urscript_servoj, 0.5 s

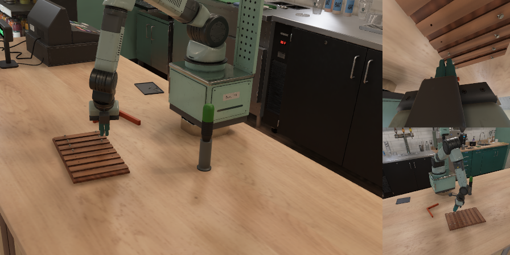R joints -2 54 7 110 -43 35 -20, 410 -39 58, -14 -32 -94, 92 -40 0, 6. Camera 1018 1282 736, -54 -73 -41, -82 57 6
servoj([-0.0370, 0.9409, 0.1278, 1.9145, -0.7502, 0.6185, -0.3491])
rq_move(239)

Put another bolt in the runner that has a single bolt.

servoj([-0.2204, 1.0001, 0.1294, 1.8188, -0.8275, 0.7353, -0.3722])
rq_move(254)
